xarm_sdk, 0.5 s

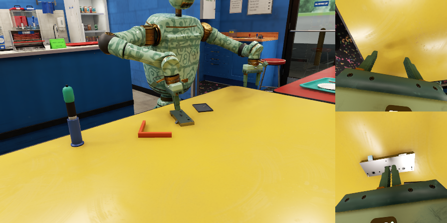R 459 -348 55, 9 12 -99, -92 39 -4, 6. L 478 252 59, -1 0 -100, -42 -91 0, 74. Base. Camera 1205 -1037 411, -72 61 -35, 65 76 -3
right.set_servo_cartesian([459.0, -348.2, 55.0, -177.9, 8.5, -112.5])
right.set_gripper_position(47)
left.set_servo_cartesian([478.2, 252.3, 59.3, -180.0, 0.6, -24.8])
left.set_gripper_position(570)
base.move(0.0, 0.0, 0.0)

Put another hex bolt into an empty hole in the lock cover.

right.set_servo_cartesian([462.2, -369.1, 47.3, -179.6, 15.6, -114.4])
right.set_gripper_position(34)
left.set_servo_cartesian([478.4, 252.6, 59.0, -180.0, 0.6, -24.8])
base.move(0.0, 0.2, 0.0)
